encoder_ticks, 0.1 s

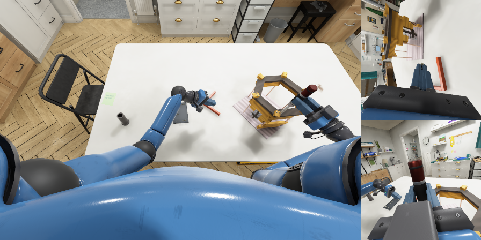R joints 68 11 103 94 -98 -66, 423 -482 334, 86 51 1, 51 -86 0, 29. L joints -26 20 76 52 -67 30, 531 -180 138, 9 -85 -52, -17 50 -85, 2. Torso joints 681. Base. Head 0 64. Camera 91 1 826, 44 0 -90, 0 -100 0
2823,2173,3220,3120,935,1302,29,1756,2274,2916,2642,1290,2385,2,681,0,0,2048,2049,2777

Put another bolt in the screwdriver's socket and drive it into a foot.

2822,2174,3213,3113,935,1296,0,1741,2293,2870,2720,1340,2514,0,681,0,0,2048,2050,2777
